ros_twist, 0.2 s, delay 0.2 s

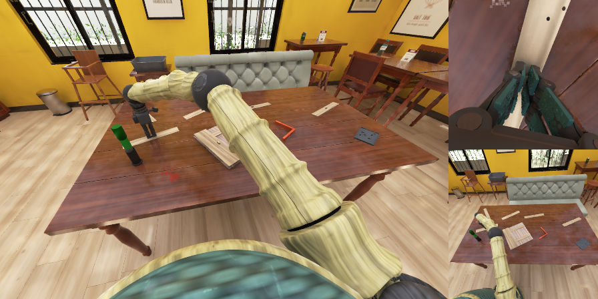R 880 261 24, 0 -1 -100, -94 -35 1, 7. Base. Camera 131 -16 549, 71 -14 -69, -20 -98 0

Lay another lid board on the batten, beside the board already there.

twist: {linear: {x: -0.001, y: -0.009, z: 0.091}, angular: {x: 0.00, y: 0.00, z: 0.00}}
gripper: {position: 0.000}
cmd_vel: {linear: {x: 0.000, y: 0.000}, angular: {z: 0.00}}
